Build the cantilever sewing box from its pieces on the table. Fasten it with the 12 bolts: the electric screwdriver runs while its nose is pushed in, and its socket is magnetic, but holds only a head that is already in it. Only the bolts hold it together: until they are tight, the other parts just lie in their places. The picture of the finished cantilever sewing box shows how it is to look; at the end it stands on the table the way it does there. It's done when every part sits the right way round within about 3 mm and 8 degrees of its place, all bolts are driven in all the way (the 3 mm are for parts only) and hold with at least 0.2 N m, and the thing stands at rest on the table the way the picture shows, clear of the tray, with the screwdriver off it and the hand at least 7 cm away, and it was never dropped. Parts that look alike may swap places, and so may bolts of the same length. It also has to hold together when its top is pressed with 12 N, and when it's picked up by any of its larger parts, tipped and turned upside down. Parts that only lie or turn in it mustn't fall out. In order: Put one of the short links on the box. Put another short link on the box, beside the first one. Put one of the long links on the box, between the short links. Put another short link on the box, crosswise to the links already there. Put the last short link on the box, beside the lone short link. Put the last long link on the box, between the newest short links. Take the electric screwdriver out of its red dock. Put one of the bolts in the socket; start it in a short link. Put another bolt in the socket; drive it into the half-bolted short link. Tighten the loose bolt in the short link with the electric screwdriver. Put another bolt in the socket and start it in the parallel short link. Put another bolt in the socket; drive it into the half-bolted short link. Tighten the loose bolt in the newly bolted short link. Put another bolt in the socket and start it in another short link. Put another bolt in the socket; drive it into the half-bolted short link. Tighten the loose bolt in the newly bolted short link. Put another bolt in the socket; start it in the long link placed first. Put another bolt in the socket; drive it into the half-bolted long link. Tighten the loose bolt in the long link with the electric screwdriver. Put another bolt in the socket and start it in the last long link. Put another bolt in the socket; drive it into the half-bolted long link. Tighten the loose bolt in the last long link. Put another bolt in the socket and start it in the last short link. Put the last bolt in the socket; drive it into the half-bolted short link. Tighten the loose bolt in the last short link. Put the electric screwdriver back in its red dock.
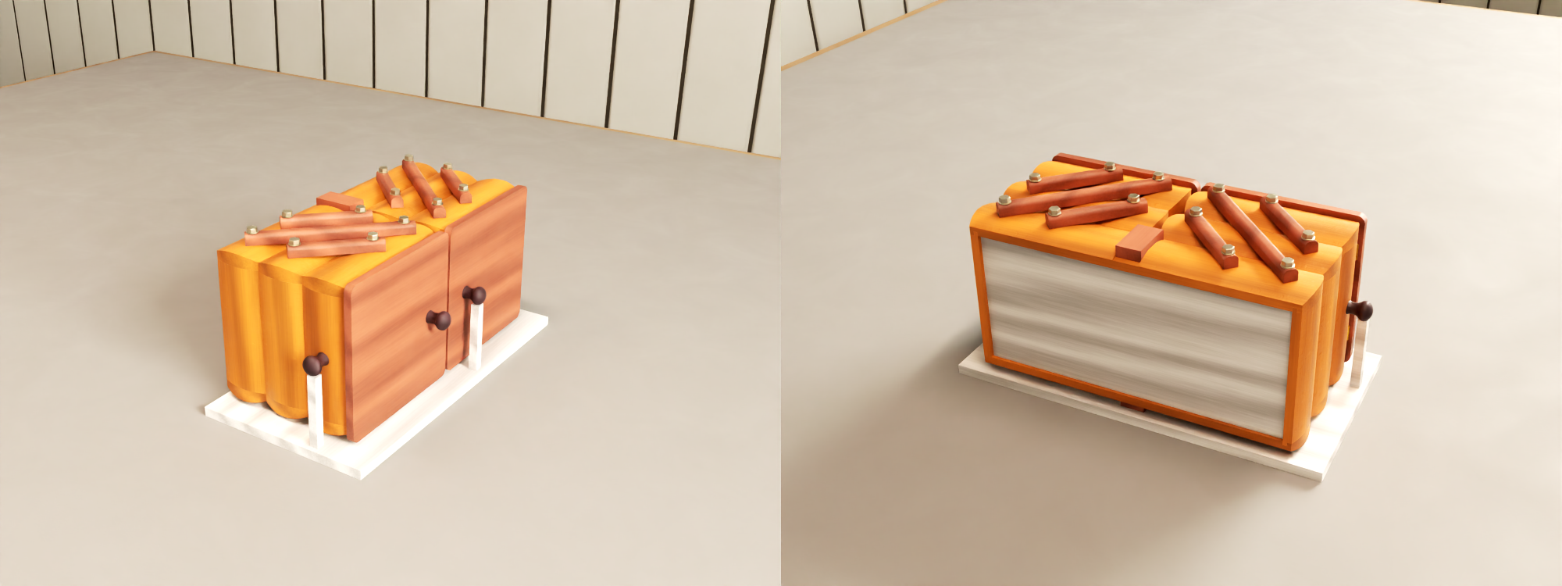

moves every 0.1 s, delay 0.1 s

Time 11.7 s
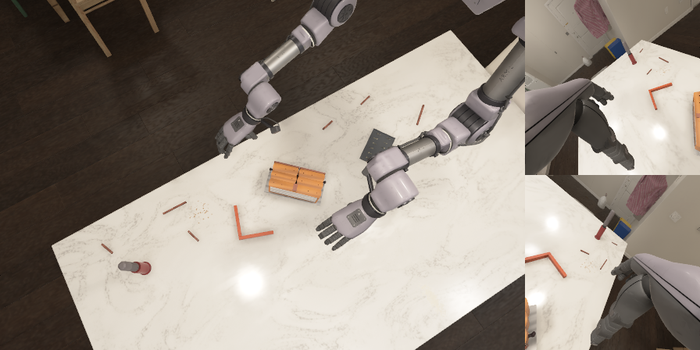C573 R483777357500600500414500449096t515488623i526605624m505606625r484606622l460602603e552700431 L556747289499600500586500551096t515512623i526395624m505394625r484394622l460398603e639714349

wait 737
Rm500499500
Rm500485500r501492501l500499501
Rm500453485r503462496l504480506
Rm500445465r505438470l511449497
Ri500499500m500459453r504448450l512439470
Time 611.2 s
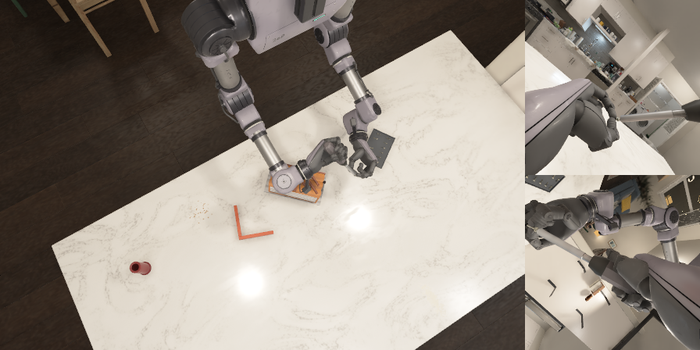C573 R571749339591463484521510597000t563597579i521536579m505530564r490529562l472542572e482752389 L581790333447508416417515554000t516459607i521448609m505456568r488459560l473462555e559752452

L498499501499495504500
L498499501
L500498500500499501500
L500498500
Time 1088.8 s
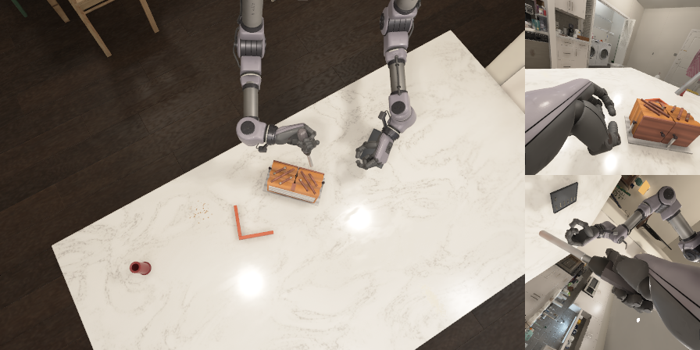C573 R544753342567492427574500568000t564597578i520533576m505529563r490528560l473540571e493753438 L588807355427567487493511599002t515466608i522442610m505456574r489459566l473462559e615751461

R502473528488492486500 L524528516503506470500
R502474527489492487500 L524528516502506470500
R501478523490492488500 L523527517502505471500
R500482518492494490500 L522528516503505472500
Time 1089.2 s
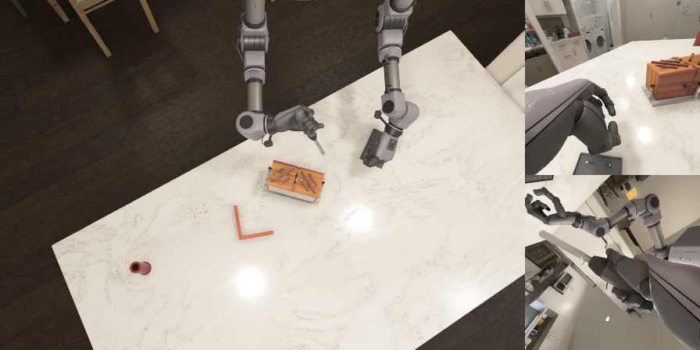C573 R546740356571465439564498577000t564597578i520533576m505529563r490528560l473540571e496753444 L601821362465593495508508599002t515466608i522442610m505456574r489459566l473462559e609751464

R500488512495496493500 L519527514502505475500
R500493507497498496500 L516525511502504479500
R500496503 L510519507501502487500
L504513502501501493500
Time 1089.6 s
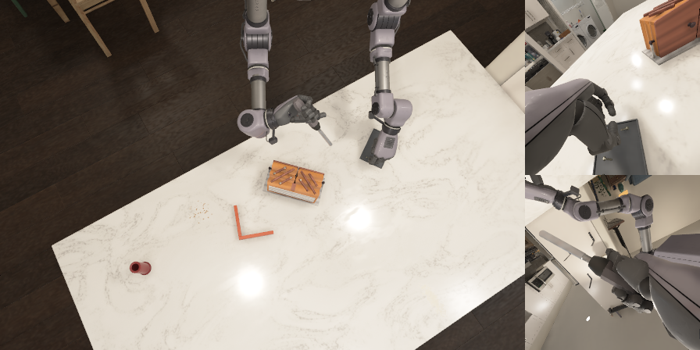C573 R545735361570454446560498580000t564597578i520533576m505529563r490528560l473540571e498753445 L611832368496600500515501599002t515466608i522442610m505456574r489459566l473462559e604751464

hold
L499503500
hold
hold
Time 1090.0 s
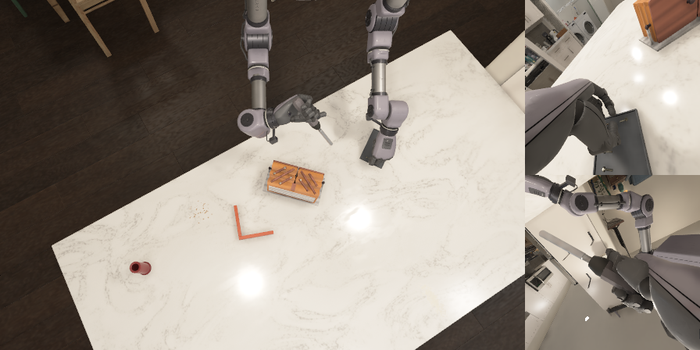C573 R545735361570454446560498580000t564597578i520533576m505529563r490528560l473540571e498753445 L611834368500600500515500599002t515466608i522442610m505456574r489459566l473462559e603751463

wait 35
L499500500500498500500
L497502499500494500500
L495504500500491500500
L494504500499489500500
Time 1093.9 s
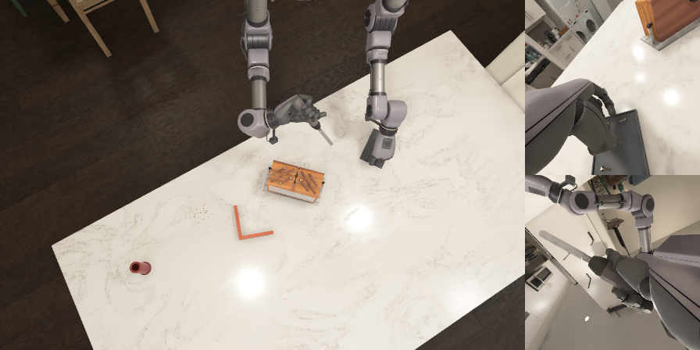C573 R545735361570454446560498580000t564597578i520533576m505529563r490528560l473540571e498753445 L611834368500600500512500599002t515466608i522442610m505456574r489459566l473462559e602751463

L495505501499490500500
L498508500
L500508499
L500506499
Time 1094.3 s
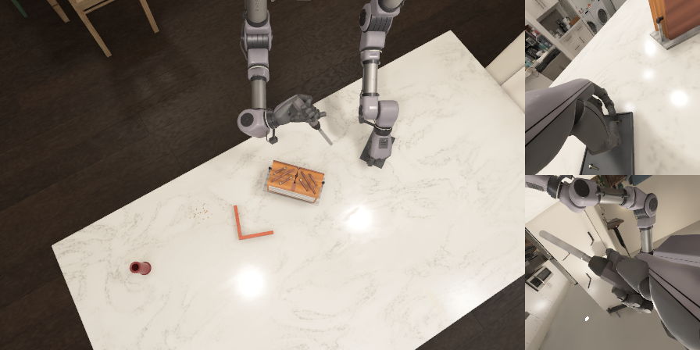C573 R545735361570454446560498580000t564597578i520533576m505529563r490528560l473540571e498753445 L609837368499600499499501600002t515466608i522442610m505456574r489459566l473462559e598751462

L500504500
L500503502
L502501503
L502501504
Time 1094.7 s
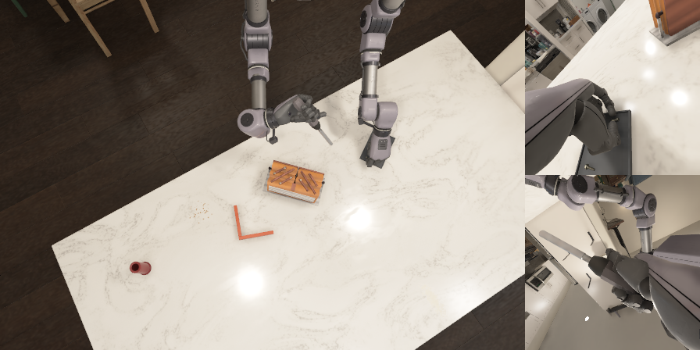C573 R545735361570454446560498580000t564597578i520533576m505529563r490528560l473540571e498753445 L609839368499600499500501600002t515466608i522442610m505456574r489459566l473462559e599751462

L501501504
L501501504
L501500503
L502500504
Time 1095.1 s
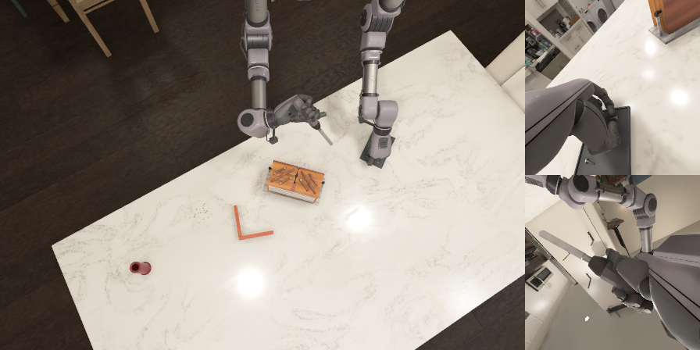C573 R545735361570454446560498580000t564597578i520533576m505529563r490528560l473540571e498753445 L610839370500600499500501600002t515466608i522442610m505456574r489459566l473462559e599750463

L502500504
L501501504
L501501503
L502501503
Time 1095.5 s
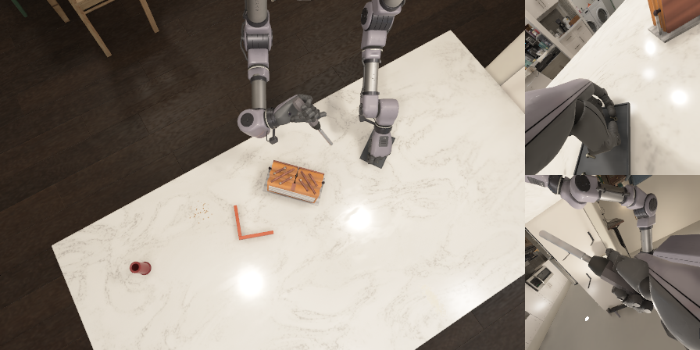C573 R545735361570454446560498580000t564597578i520533576m505529563r490528560l473540571e498753445 L610839371499600499500501600002t515466608i522442610m505456574r489459566l473462559e600750464

L502500503
L502500503
L501500503
hold
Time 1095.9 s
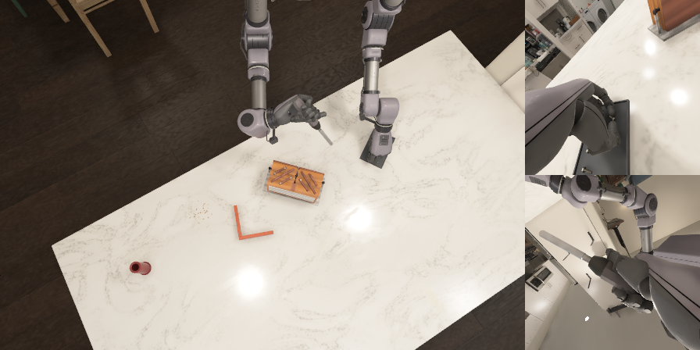C573 R545735361570454446560498580000t564597578i520533576m505529563r490528560l473540571e498753445 L611840373499600499500501600002t515466608i522442610m505456574r489459566l473462559e600750465

hold
hold
hold
hold
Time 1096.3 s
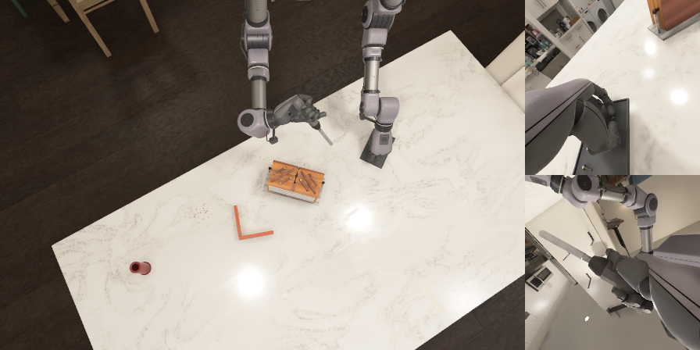C573 R545735361570454446560498580000t564597578i520533576m505529563r490528560l473540571e498753445 L611840373500600499500501600002t515466608i522442610m505456574r489459566l473462559e600750466

hold
hold
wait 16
L501500499500504500500
L501500498501511500500
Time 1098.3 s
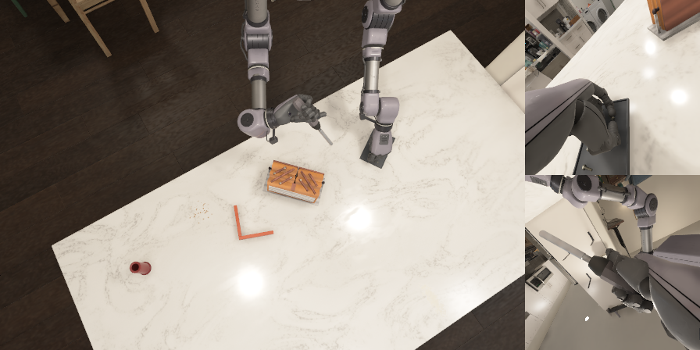C573 R545735361570454446560498580000t564597578i520533576m505529563r490528560l473540571e498753445 L611840373499600499501501600002t515466608i522442610m505456574r489459566l473462559e601750466

L502500497500516500500
L502500496500518500500
L502500497500519500500
L502500497500519500500
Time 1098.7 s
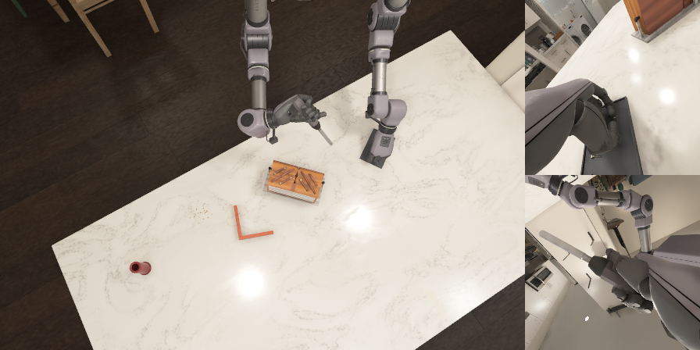C573 R545735361570454446560498580000t564597578i520533576m505529563r490528560l473540571e498753445 L612840372500600499526501597002t515465608i522442610m505456574r489459566l473462559e607751463

L502501498500515500500
L501502498
L499503499
hold
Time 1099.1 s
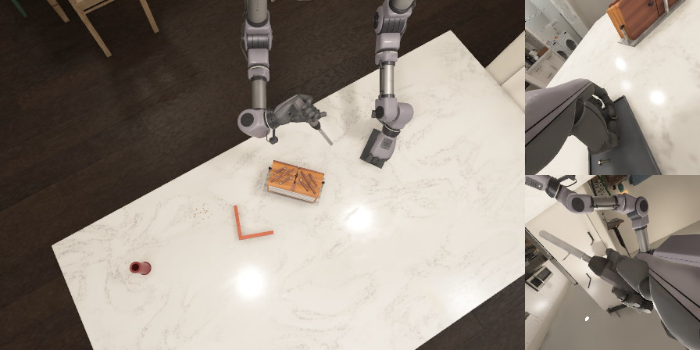C573 R545735361570454446560498580000t564597578i520533576m505529563r490528560l473540571e498753445 L612840371500600499539501592001t516465608i522442609m505456574r489459566l473462559e610751462

hold
Lt500499501i500501501
Lt500499500i500501500
Lt501496499i500504499m500500498r500500499l500500499
Lt501493497i500506496m500500497r500500497l500500497
Lt501493497i500507496m500500497
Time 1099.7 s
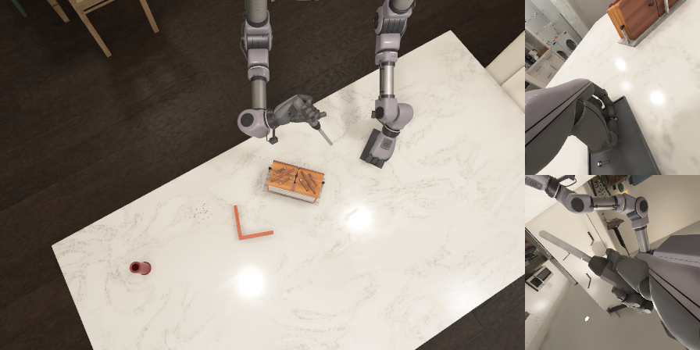C573 R545735361570454446560498580000t564597578i520533576m505529563r490528560l473540571e498753445 L612840371500600499538501592000t516461606i522446607m505456573r489459565l473462558e610751461

L500502501t501494498i500505498m500500497r500500497
Lt500499501i500501501m500500497r500500497l500500498
L501502501t500501502i500500501m500500497l500500498
Lt500500501m500500497r500499498l500499498
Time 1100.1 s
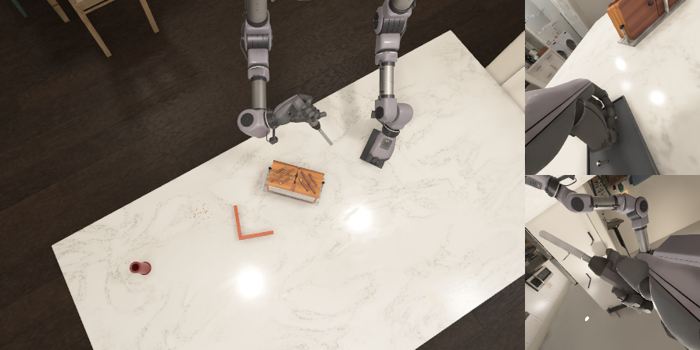C573 R545735361570454446560498580000t564597578i520533576m505529563r490528560l473540571e498753445 L612840371500600499538501592000t516460606i521448607m505456569r489459561l473462556e610751461

Lt500499501i500501500m500500499
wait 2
Lr500500501
Lt500499500
Ll500500501
hold
Li500502500
hold
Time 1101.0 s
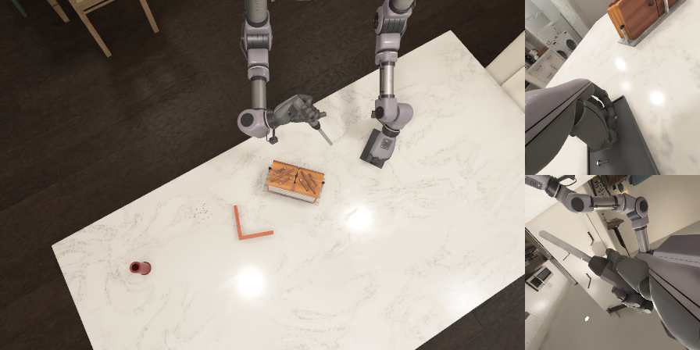C573 R545735361570454446560498580000t564597578i520533576m505529563r490528560l473540571e498753445 L612840371500600499538501592000t516459606i521447608m505456568r488458561l473461555e610751461

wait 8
Li500502499
hold
hold
hold
hold
hold
hold
hold
L501502501
L501501501
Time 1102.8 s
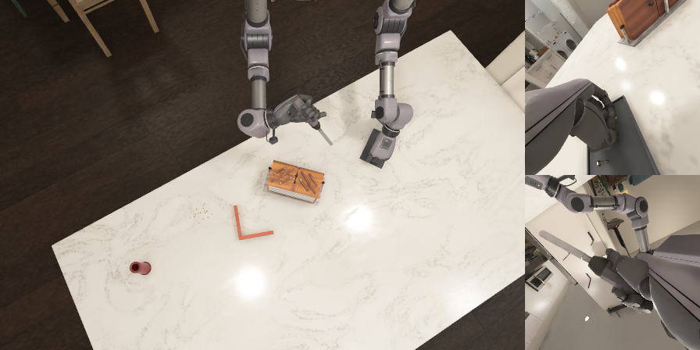C573 R545735361570454446560498580000t564597578i520533576m505529563r490528560l473540571e498753445 L612840371500600499538501592000t516460606i521448608m505456568r488458561l473461555e610751461

L501498501
L500494500t501499500
L499488498500500501500
L495482495501499504500t501498500
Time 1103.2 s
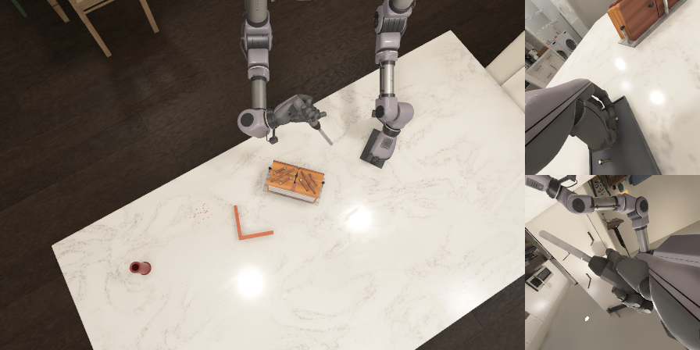C573 R545735361570454446560498580000t564597578i520533576m505529563r490528560l473540571e498753445 L612839372500600499538500592000t516460607i521448608m505456568r488458561l473461555e610751462

L490477492502498508500
L483474487503496514500i500503499
L478472482504495520500
L474471480505494524500
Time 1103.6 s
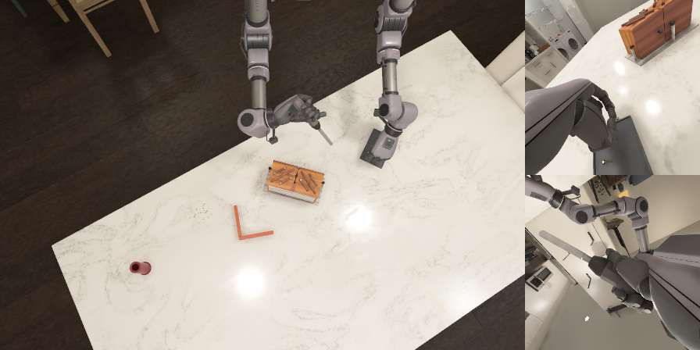C573 R545735361570454446560498580000t564597578i520533576m505529563r490528560l473540571e498753445 L606829368485599502534503594000t516460607i521448608m505456568r488458561l473461555e611751462

L470469479506494526500
L468470480506493527500t501497499i500503498
L468470480506493527500
L469470480506493527500
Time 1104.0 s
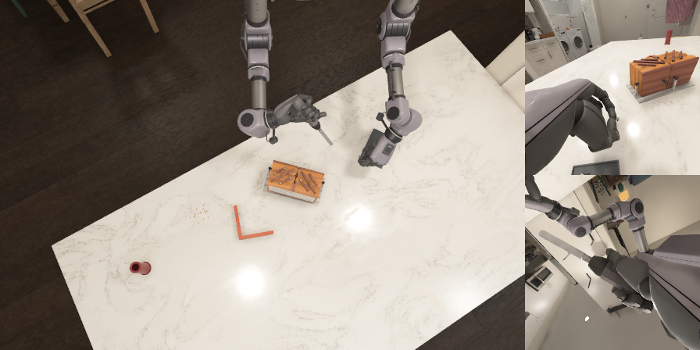C573 R545735361570454446560498580000t564597578i520533576m505529563r490528560l473540571e498753445 L593816360451587507524506597000t516460607i521448609m505456568r488458561l473461555e613752456

L469470480507493527500i500504498
L468471479507493527500
L468473479506493527500
L471475481505494525500
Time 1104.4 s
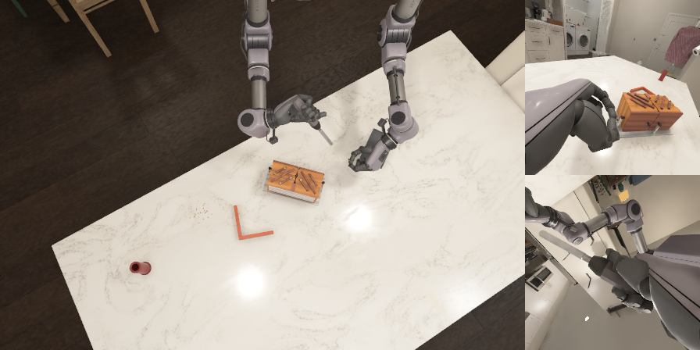C573 R545735361570454446560498580000t564597578i520533576m505529563r490528560l473540571e498753445 L578802351422562508512503599000t516460608i521448609m505456568r488458561l473461555e613753450

L477479484504495521500
L483484488503496515500
L489490493502497509500
L494496497501499504500
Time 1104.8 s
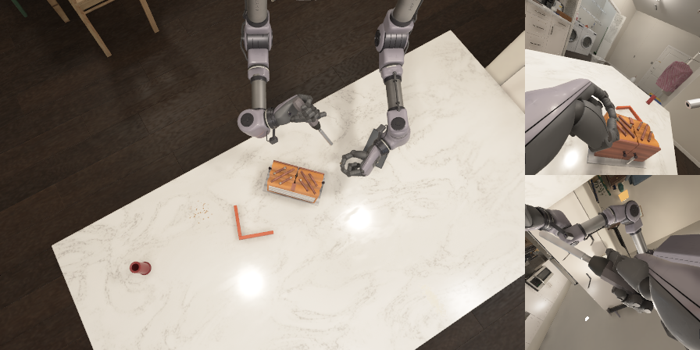C573 R545735361570454446560498580000t564597578i520533576m505529563r490528560l473540571e498753445 L569793345408538505505500600000t516459608i521449609m505456568r488458561l473461555e610753445

hold
L500500500500500501500
hold
hold
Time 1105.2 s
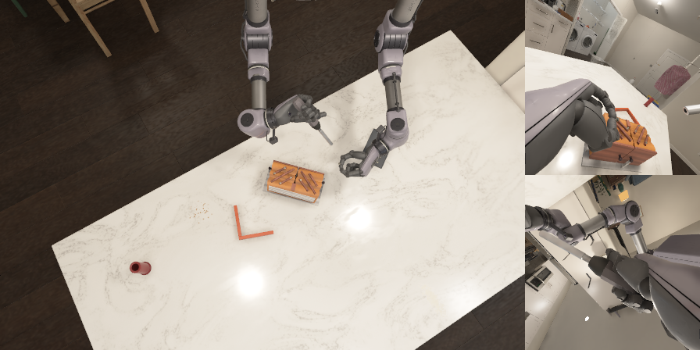C573 R545735361570454446560498580000t564597578i520533576m505529563r490528560l473540571e498753445 L568793345407536505505499600000t516459608i521449609m505456568r488458561l473461555e610753444

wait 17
Li500504497
hold
hold
hold
hold
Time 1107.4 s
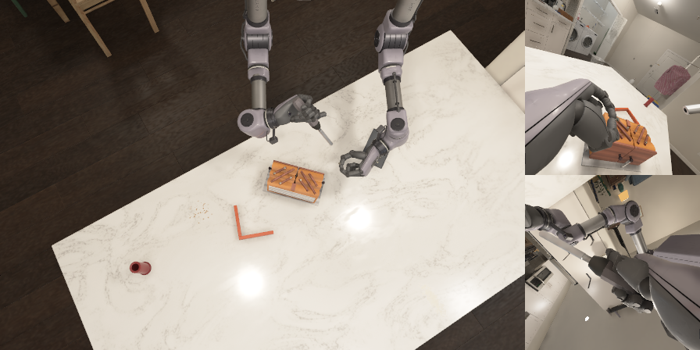C573 R545735361570454446560498580000t564597578i520533576m505529563r490528560l473540571e498753445 L568793345407536505505499600000t516459607i521449608m505456568r488458561l473461555e610753444

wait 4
Lt501497500
hold
R502501499500500501500 L500499500500499500500
R504503499500500502500 L500499500499497501500
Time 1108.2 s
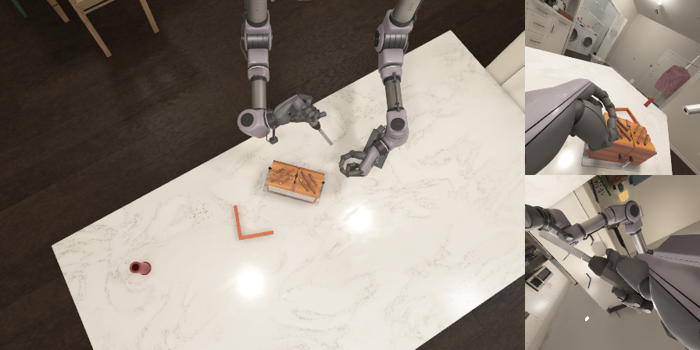C573 R545735361570454446560498580000t564597578i520533576m505529563r490528560l473540571e498753445 L568793345407536505505499600000t516459608i521449609m505456568r488458561l473461555e610753445

R508505498500501503500 L499499501498495502500
R511508498499502504500 L499499502497494502500
R513511496499503505500 L499498502497492503500
R514513495500503505500 L499498502497491503500
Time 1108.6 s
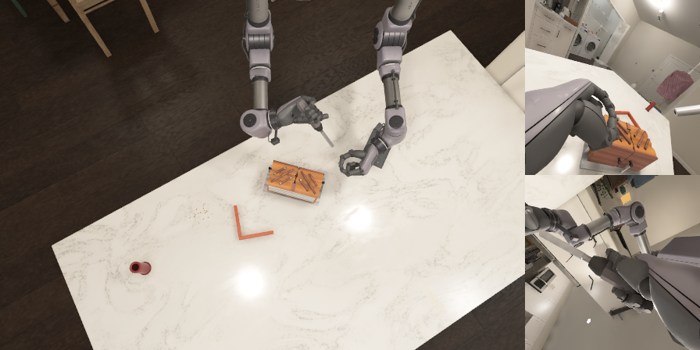C573 R548737360571456445561501579000t564597578i520533576m505529563r490528560l473540571e500753445 L568792345406534498499502600000t516459608i521448609m505456568r488458561l473461555e609753447

R514512495500503506500 L499498502496491503500
R515512495499503506500 L499498502496491503500
R515514495499503506500 L498498502496492504500
R515514495500503506500 L498498501497493503500
